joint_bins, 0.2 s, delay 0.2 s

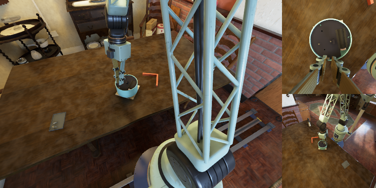R joints -5 23 125 14 39 -122, 576 96 150, -12 14 -98, -90 -44 4, 17. Torso joints 7. Base. Camera 48 179 670, 56 -25 -79, -41 -91 0

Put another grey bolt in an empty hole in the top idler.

128 128 128 128 128 128 24 128 128 128 128
